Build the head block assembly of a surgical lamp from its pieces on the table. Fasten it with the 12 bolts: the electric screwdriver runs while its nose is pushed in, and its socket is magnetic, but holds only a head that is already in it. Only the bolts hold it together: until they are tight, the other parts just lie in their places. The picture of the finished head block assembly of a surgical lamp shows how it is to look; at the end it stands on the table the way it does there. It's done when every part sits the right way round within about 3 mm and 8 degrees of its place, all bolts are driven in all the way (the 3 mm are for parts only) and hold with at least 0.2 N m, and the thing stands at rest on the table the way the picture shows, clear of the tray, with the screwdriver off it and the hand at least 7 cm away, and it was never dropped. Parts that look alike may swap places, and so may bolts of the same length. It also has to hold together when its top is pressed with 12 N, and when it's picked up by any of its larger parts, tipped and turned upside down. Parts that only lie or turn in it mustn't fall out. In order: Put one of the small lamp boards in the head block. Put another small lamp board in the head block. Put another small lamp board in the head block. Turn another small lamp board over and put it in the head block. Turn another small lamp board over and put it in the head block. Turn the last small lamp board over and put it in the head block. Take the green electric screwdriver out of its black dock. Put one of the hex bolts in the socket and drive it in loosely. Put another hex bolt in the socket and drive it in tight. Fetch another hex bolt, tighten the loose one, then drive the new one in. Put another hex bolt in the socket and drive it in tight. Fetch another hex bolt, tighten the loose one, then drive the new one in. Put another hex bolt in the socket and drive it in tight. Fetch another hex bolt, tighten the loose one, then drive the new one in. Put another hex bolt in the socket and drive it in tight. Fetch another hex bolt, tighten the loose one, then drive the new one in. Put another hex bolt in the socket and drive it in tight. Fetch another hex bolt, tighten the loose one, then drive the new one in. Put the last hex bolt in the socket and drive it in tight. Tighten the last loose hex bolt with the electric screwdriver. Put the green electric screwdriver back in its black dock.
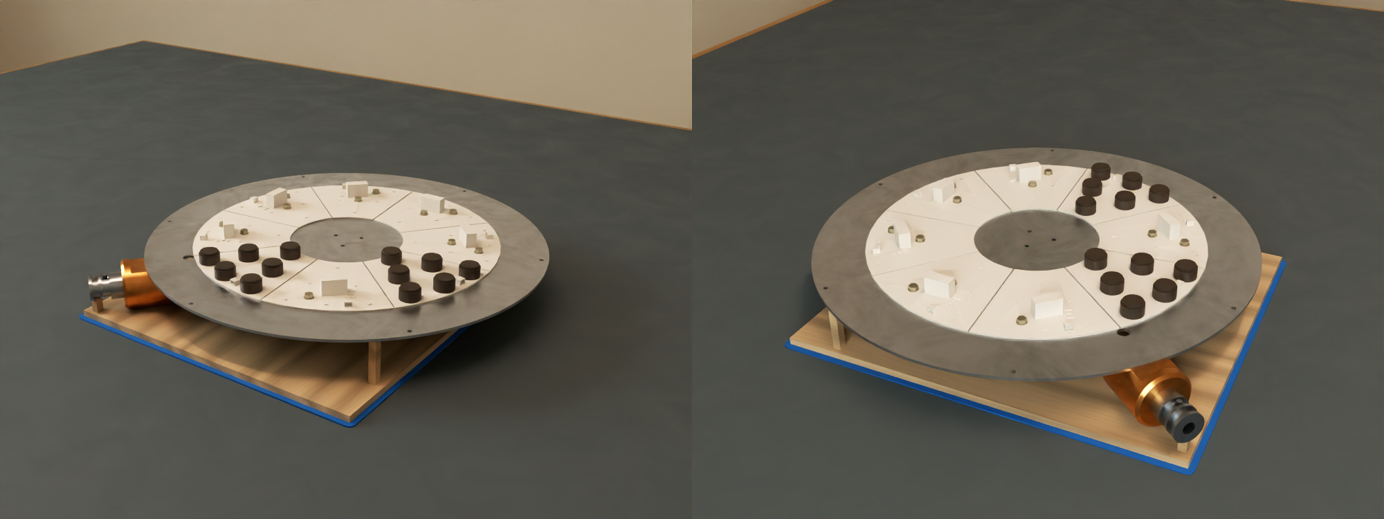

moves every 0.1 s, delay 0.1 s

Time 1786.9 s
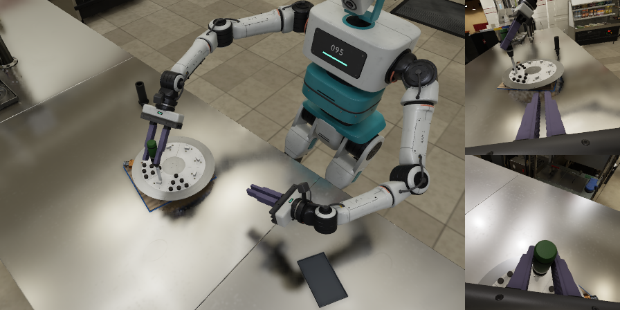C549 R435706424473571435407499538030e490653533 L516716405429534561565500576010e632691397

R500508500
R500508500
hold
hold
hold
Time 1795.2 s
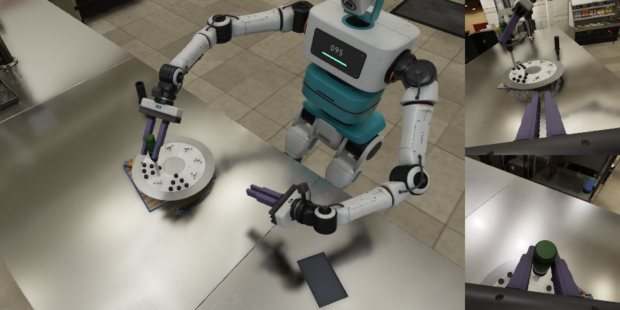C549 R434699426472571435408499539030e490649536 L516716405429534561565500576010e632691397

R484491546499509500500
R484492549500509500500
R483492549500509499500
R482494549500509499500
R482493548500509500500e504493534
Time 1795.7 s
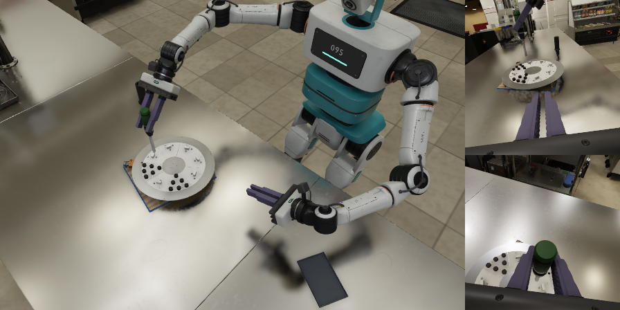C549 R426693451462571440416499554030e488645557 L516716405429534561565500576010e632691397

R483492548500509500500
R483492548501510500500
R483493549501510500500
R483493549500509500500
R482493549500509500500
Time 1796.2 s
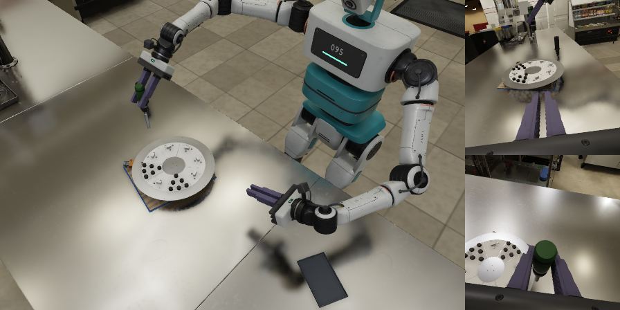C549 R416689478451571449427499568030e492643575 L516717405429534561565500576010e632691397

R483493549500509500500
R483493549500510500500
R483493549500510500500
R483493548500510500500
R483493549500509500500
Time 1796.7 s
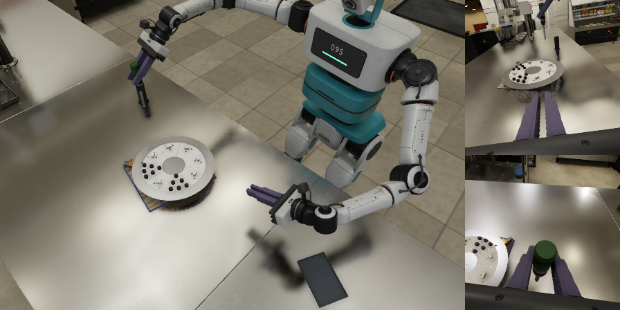C549 R407685506443570458440499580030e497643589 L516717405429534561565500576010e632691397

R483492550500509500500
R483493550500510500500
R483493548501510500500
R484495546501509500500
R486497543500509500500
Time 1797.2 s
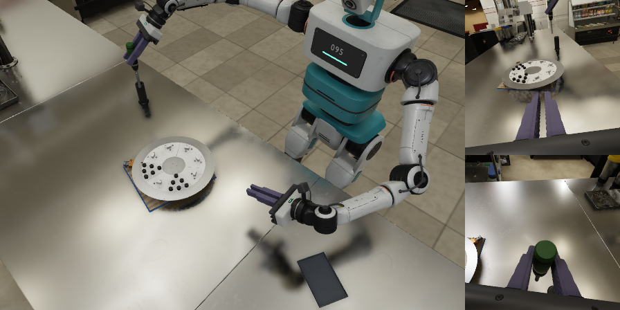C549 R398682533436571469456499590030e502644597 L516717405429534561565500576010e632691397

R490503534500507500500
R494508522500504500500
R497512510
R499514503
R501510500
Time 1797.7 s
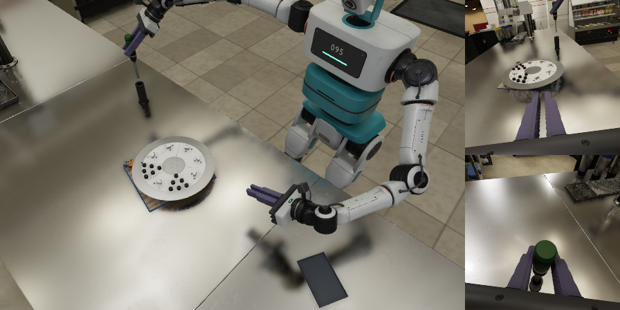C549 R393685549434571476465500594030e505644600 L516717405429535561565500576010e632691397

R501503500
hold
hold
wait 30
R500500500
R500505500
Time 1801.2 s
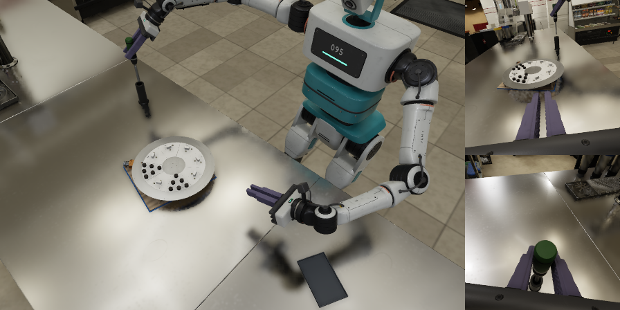C549 R393687549434571476465500594030e505645600 L516717405429535561565500576010e632691397

R500512500
R500521500
R500528500
R500532500
R500533500
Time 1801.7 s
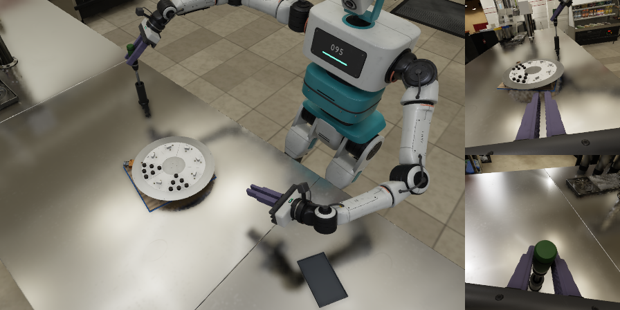C549 R393697549434571476465500594030e505646600 L516717405429535561565500576010e632691397

R500531501
R501527500
R501519500
R501512500
R501509500
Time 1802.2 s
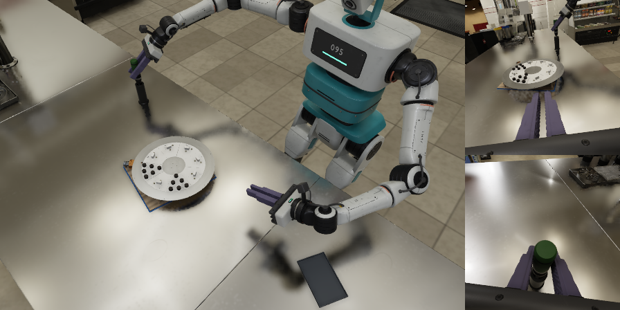C549 R393712549434571476465500594030e504649599 L516717405429535561565500576010e632691397

R500507500
R500504500
hold
hold
hold
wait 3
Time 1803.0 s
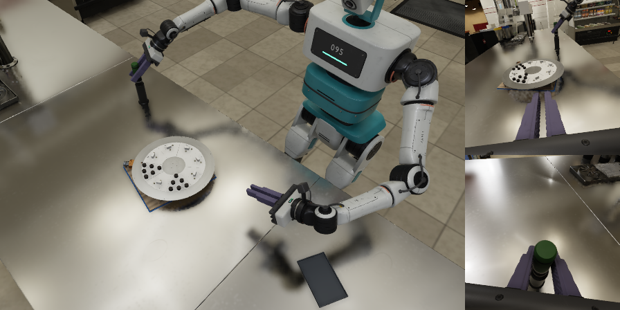C549 R393716549434571476465499594030e503650598 L516717405429535561565500576010e632691397

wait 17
R500500500500501501534
hold
R500500500500500500500
hold
hold
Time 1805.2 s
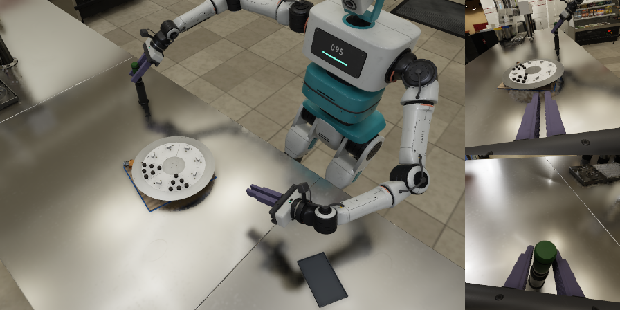C549 R393716549433571476466499594047e503650598 L516717405429535561565500576010e632691397

hold
R502499501
R507493503
R514484506
R521474508
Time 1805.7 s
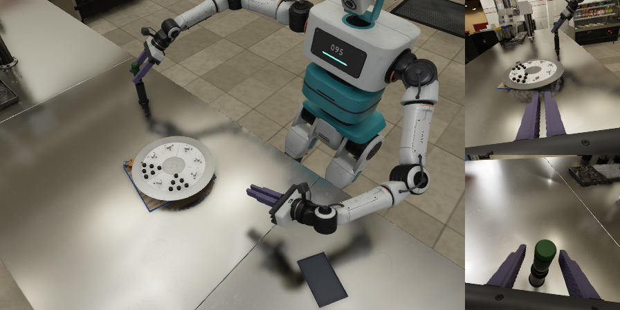C549 R395713550433571477466499594064e504649599 L516717405429534561565500576010e632691397

R525467509
R526464510
R523466509
R516475506
R510485503
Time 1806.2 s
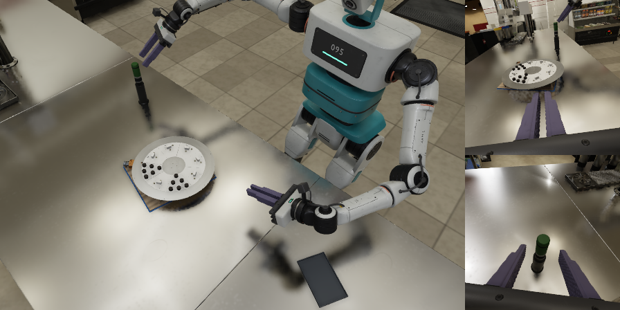C549 R408696555433570477466499594064e515645611 L516716405429534561565500576010e632691397

hold
R501499500
hold
hold
hold
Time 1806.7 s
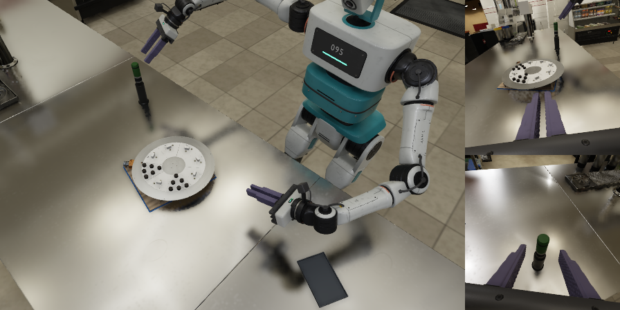C549 R410693555433571476466499594064e518645613 L516717405429534561565500576010e632691397

hold
hold
hold
hold
hold
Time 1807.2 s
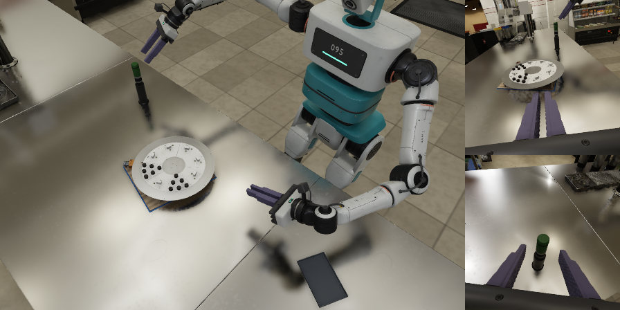C549 R410693555433571476466499594064e517645613 L516717405429534561565500576010e632691397

done
